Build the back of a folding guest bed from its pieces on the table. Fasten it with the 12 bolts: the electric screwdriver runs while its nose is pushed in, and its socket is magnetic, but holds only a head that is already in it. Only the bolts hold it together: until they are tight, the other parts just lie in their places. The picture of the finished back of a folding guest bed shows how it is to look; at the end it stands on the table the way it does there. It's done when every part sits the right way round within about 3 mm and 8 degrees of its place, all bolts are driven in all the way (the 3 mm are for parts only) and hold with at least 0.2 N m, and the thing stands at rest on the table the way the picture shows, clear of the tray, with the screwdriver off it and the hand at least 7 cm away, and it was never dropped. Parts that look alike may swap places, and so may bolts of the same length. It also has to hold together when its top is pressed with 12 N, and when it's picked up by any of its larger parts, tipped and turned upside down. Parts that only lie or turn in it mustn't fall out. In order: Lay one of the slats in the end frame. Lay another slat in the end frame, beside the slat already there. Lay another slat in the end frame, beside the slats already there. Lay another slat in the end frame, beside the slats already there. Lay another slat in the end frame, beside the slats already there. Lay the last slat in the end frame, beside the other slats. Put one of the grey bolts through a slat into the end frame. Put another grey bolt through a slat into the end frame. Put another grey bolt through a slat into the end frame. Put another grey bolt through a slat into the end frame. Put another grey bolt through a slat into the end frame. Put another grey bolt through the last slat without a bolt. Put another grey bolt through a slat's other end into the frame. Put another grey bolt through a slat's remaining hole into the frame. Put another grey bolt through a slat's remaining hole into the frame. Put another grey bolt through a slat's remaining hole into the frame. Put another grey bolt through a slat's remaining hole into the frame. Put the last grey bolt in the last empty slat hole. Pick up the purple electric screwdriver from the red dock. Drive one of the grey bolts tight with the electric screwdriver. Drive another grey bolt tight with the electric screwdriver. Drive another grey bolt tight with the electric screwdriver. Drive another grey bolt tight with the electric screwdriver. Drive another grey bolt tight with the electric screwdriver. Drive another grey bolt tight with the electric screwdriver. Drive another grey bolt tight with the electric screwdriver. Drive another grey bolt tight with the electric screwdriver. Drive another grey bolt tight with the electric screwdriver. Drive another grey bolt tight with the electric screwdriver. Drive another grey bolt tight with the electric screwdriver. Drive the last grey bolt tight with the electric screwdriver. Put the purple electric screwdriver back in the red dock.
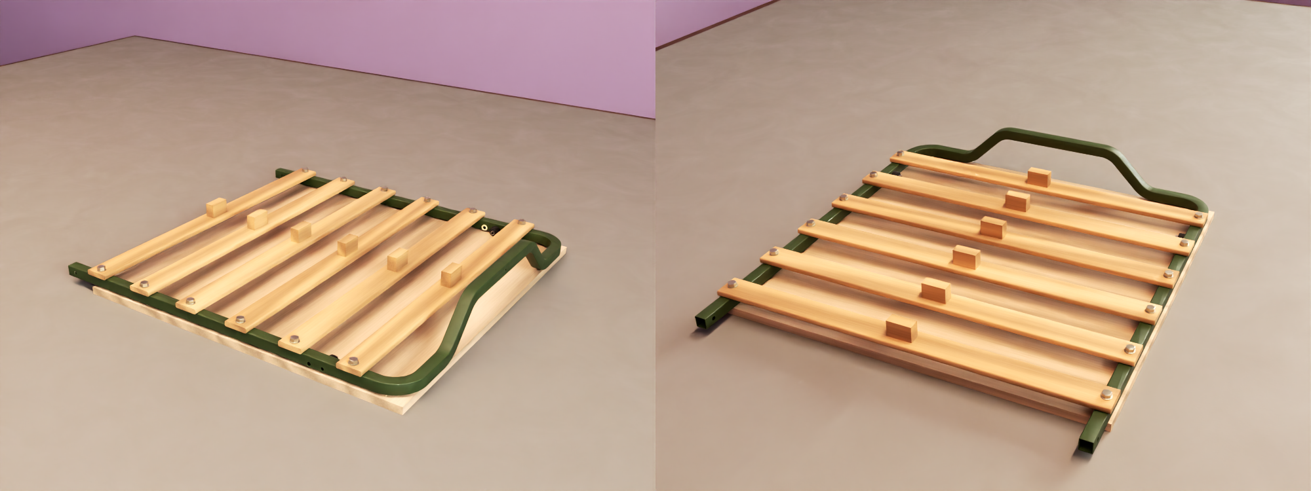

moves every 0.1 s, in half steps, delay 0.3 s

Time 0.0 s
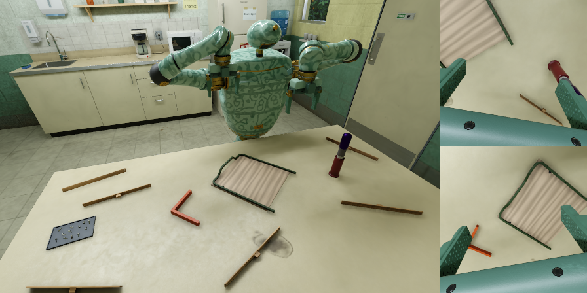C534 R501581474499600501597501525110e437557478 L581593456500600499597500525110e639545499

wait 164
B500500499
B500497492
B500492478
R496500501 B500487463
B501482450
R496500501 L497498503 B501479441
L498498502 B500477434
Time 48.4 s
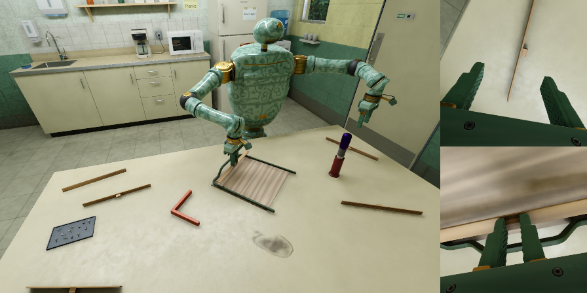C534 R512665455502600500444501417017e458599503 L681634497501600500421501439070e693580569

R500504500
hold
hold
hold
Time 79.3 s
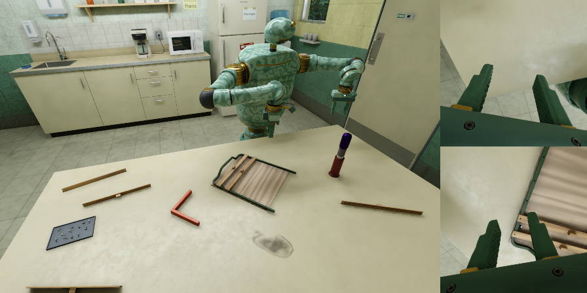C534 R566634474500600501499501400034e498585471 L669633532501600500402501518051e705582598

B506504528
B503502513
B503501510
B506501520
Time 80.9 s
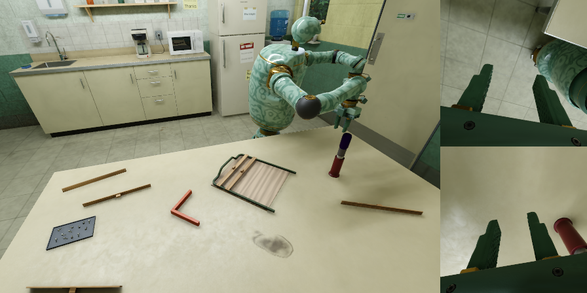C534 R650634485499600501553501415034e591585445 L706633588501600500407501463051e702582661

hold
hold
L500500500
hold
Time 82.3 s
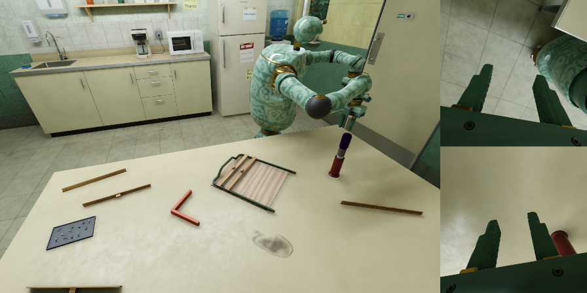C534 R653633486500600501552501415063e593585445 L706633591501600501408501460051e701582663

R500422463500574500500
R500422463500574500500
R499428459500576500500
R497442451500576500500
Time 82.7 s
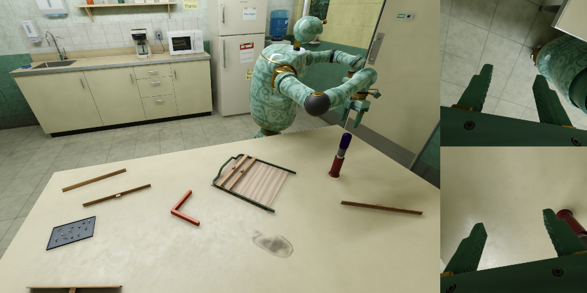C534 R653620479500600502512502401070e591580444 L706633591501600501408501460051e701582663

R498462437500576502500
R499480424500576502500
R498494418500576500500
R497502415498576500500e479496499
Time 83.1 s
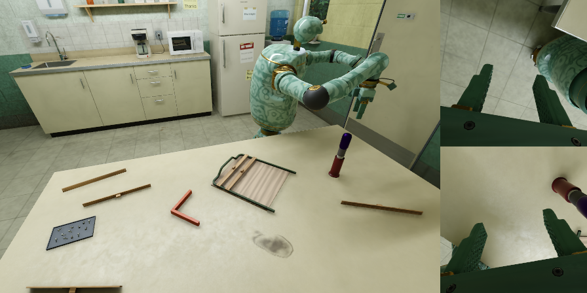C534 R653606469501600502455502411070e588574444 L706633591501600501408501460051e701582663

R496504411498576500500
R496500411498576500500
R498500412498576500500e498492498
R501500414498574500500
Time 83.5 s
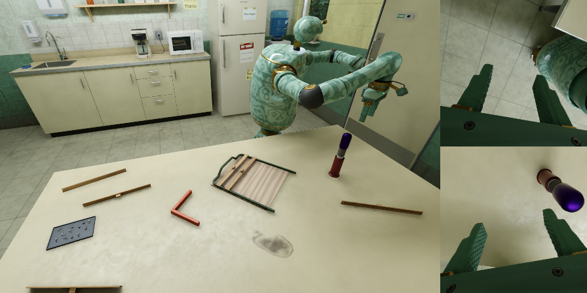C534 R652605450501600501412502452070e583574444 L706632591501600501408502460051e701581663

R498500410498576500500e507488503
R496500409498576500500
R495502413498576500500
R499508416498576500500e530492505
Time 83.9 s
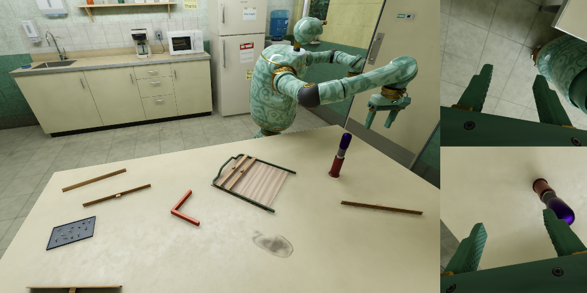C534 R652605431501600501400501509070e584572444 L707633591501600501408501460051e701582663

R501516422498574500500
R495530433498574500500
R494554448498576500500
R497570458496576501500e510530498
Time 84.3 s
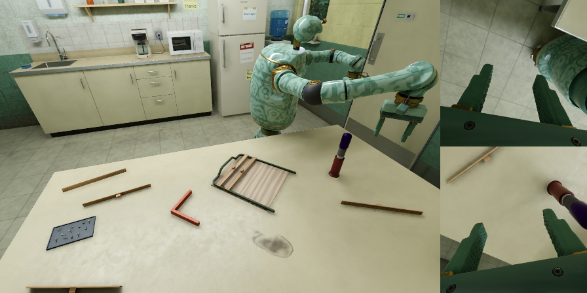C534 R651606412501600501422500563070e590570445 L707633591501600501408502460051e701581663

R497574462496576501500
R498572466498574500500
R499570469498570500500
R498562474498560500500
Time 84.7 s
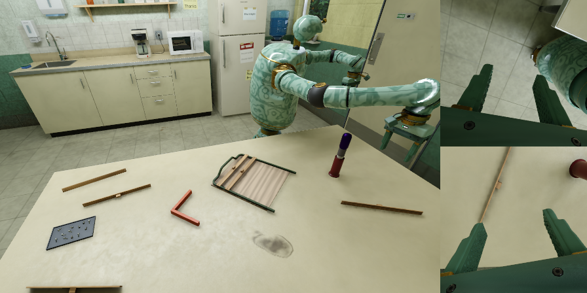C534 R649618400499600500471500596070e595576445 L706633591501600501408501460051e701582663

R500542482500538500500
R502522491500518500500
R502508498498508500500
hold
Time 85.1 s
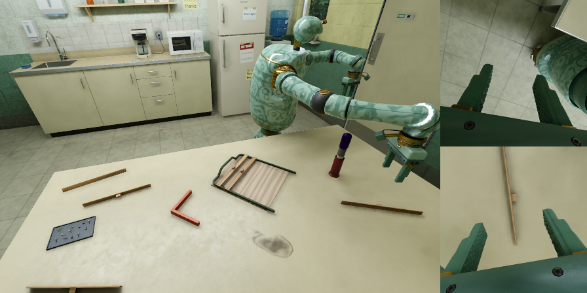C534 R649632394499600500519500598070e601582447 L706633591501600501408501460051e701582663

hold
hold
hold
hold
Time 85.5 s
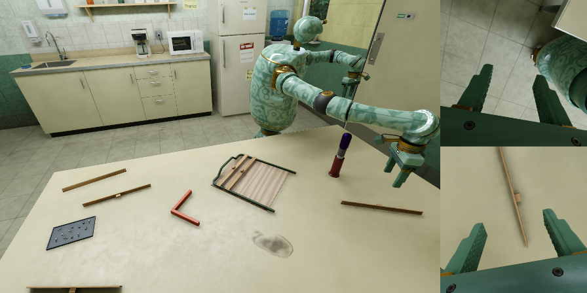C534 R649634393498600500525501597070e602583447 L706633591501600501408501460051e701582663

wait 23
R498502500500500498495
R496514499
R490530500500498500495
R484554502
R476574503500500500495
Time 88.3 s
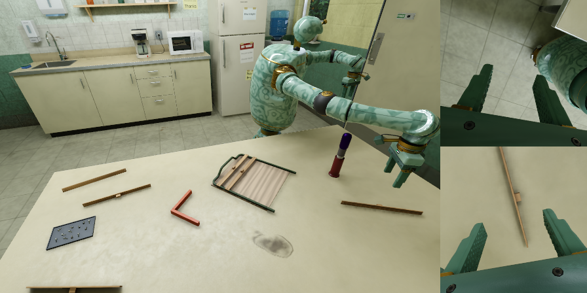C534 R649635393499600499525501597065e601584447 L706633591501600501408501460051e701582663

R474584504
R476584503500498500495
R480578502
R482570504500498498495
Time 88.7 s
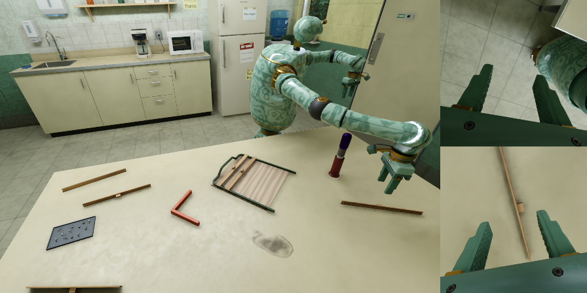C534 R645649394498600499524501597056e595591446 L706633591501600501408501460051e701582663

R486556503
R492540500500498500495
R498526500
R500516500500500500495
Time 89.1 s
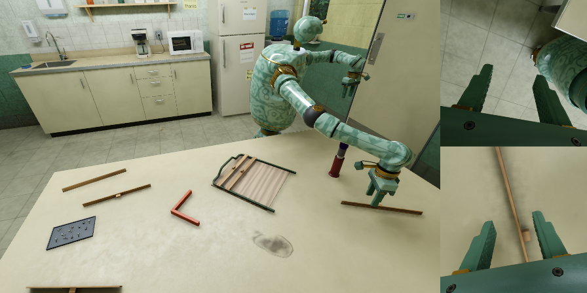C534 R641666395499600499523501597046e593599447 L706633591501600501408501460051e701582663

R500508500
R498502500500500500495
R498498500
R498498500500500500495
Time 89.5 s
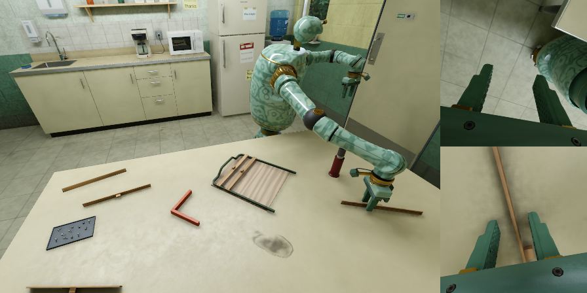C534 R641671394499600500522500598036e596601449 L706633591501600501408501460051e701582663

hold
R500498500500500500495
hold
R500498500500500500495
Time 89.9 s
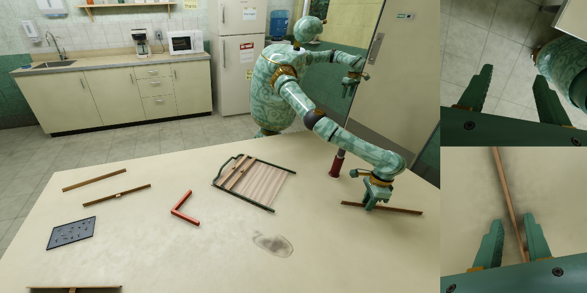C534 R640671394499600500522500598026e595601448 L706633591501600501408501460051e701582663

hold
R498500500500500500495
hold
R500498500500500500497
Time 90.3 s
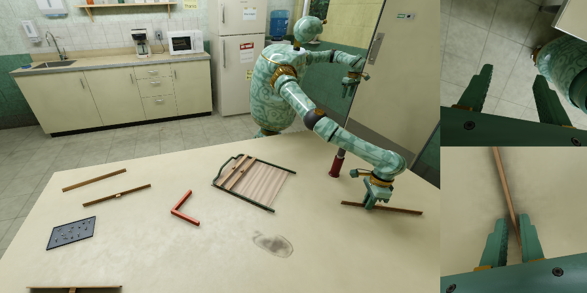C534 R640671394499600500522500598016e596601449 L706633591501600501408501460051e701582663

hold
R498498502500500500497
hold
hold
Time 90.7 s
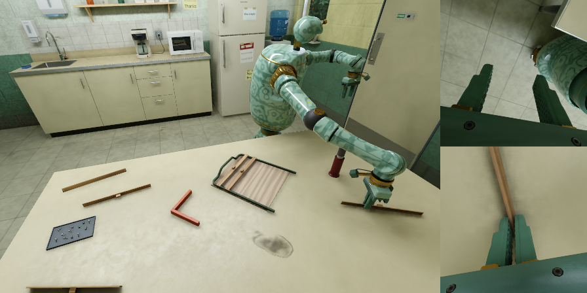C534 R640671394499600500522500598006e596601449 L706633591501600501408501460051e701582663

R500500500
hold
R500498500498500498505
hold
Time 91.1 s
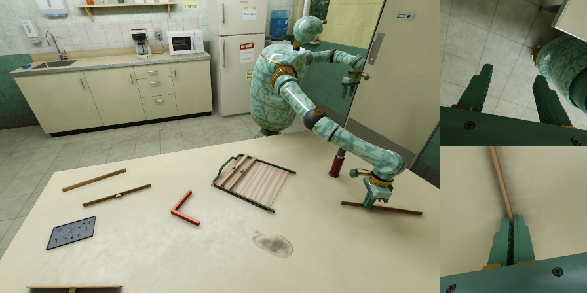C534 R640671394498600500522500598003e595601449 L706633591501600501408501460051e701582663

R500500500500500500500
hold
hold
hold
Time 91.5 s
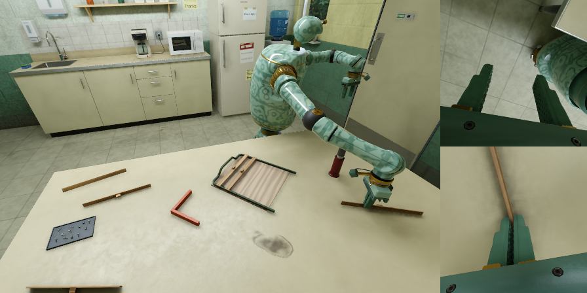C534 R640671394499600499522501597003e595601448 L706633591501600501408501460051e701582663

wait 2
R498494500 L500500500500500500495
R498484500
R498466502 L498498500500500500495
R501442506502498500500
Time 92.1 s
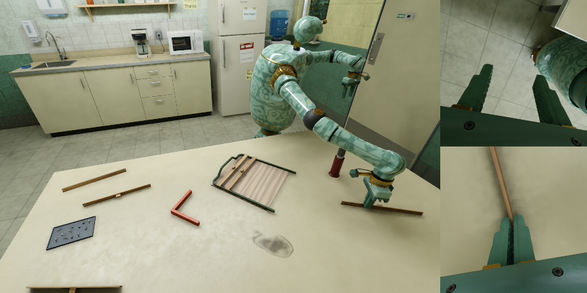C534 R640671394498600499522501598003e595601448 L707633591501600501408501460047e701582663

R500422510506496499500 L498498502500500500495
R502412516508494500500
R503408524511492502500
R507404529515490501500 L500500500
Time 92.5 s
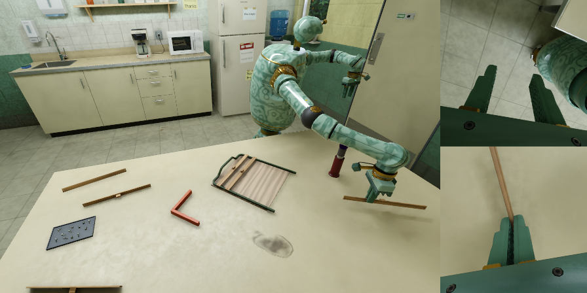C534 R641659395499600501521499598003e590595446 L706633591501600501408501460037e701582663

R510402533515490501500
R512398534515490503500
R511396532515490503500 L498498500500500500503
R509396531515490501500
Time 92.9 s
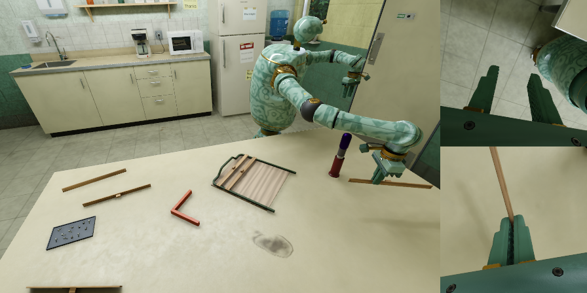C534 R642638401499600509514491599003e589586444 L706633591501600501408501460037e701582663

R510400533515490501500 L500500500500500500495
R513406538515490503500e529436512
R519422549515490503500 L500498500
R526448568515490501500e506462507 L497494497498500498500
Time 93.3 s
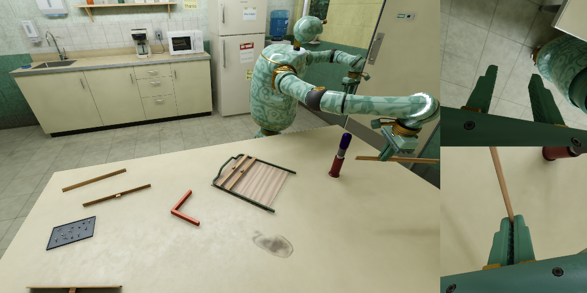C534 R644616408497598520507480598003e593574445 L706633591501600501408501460038e701582663

R532470585515490501500 L492484481493500495500
R534488595515490501500 L484472458487502495500
R539498600516490500500 L483458436478502493500
R542498601516490500500 L483446418473502490500
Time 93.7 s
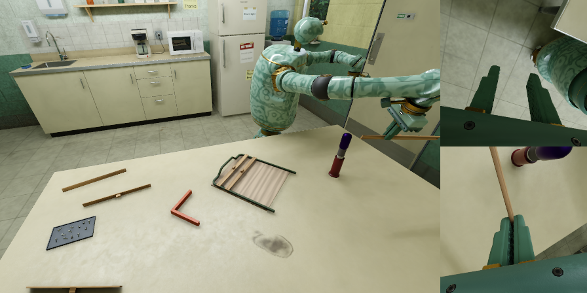C534 R650604422494595529500471596003e595565447 L706631589502600498408502460034e701582662

R540496604516490500500 L478438413471504488500
R537494600514490499500 L477436415468504487500
R539494598514490499500 L477438415466504487500
R541496599516490500500 L478438415467504489500
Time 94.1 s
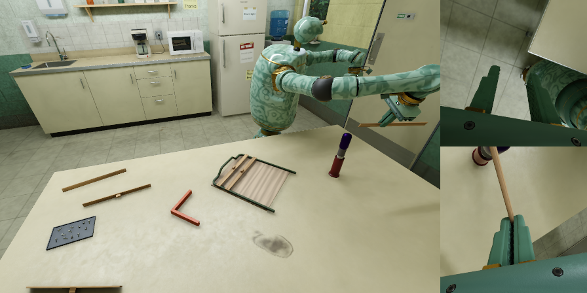C534 R659603444490592539493460592003e598568447 L702620572509598480407501462034e705579654

R540500602516490500500 L480436412469502489500
R538504602515490501500 L479436408469502489500
R537502600515490501500 L479436408469504489500
R539498600516490498500 L481438410466504487500
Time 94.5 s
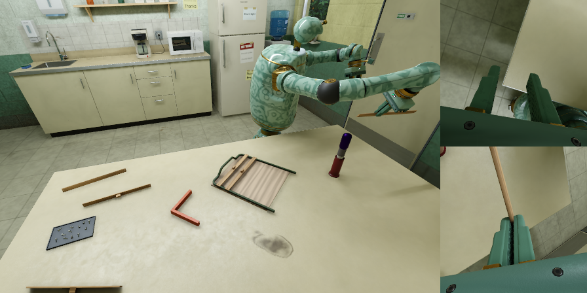C534 R668603466486587547486451586003e605573449 L697606553517589457407501464034e707577644

R541492599516490498500 L482442412468502487500
R538486596515490501500 L480446414471502488500
R532482585513492501500 L486462421475502491500
R523486566510494500500e537518528 L497490433482502494500
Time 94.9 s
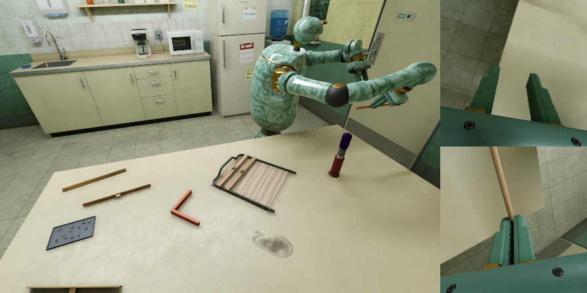C534 R676603487482582555479442579003e616578454 L692593533523575438406501466034e708575630

R516490544508496498500 L506512445489502496500
R506496519 L510522461
R501500506 L507520476
L504512489
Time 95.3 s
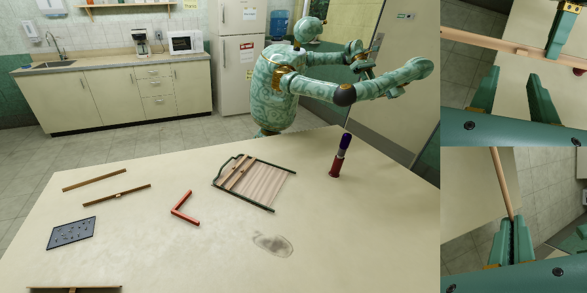C534 R682600502478577560476437573003e625580460 L691589518525565428405501468034e708579618

hold
R498498500
hold
hold
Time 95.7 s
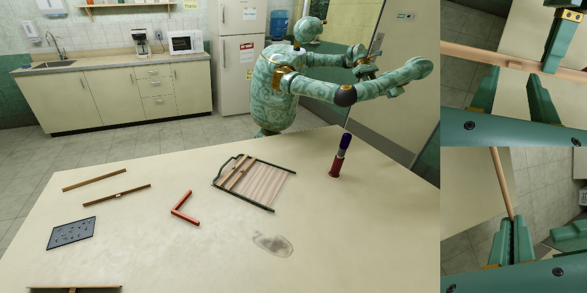C534 R682600503478577560475436573003e626581460 L692592515525564428405501468034e707581616

hold
B499499498
B493494489
L498498498 B484487475
B476481461
B469476450
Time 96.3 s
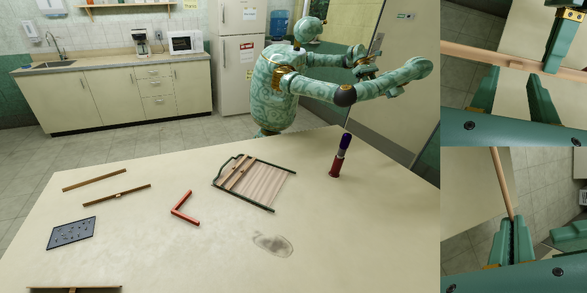C534 R680600501479577560477436573003e622580459 L690593513524564427405500469034e706582614

B465473443
B462471440
B462471440
B465473444
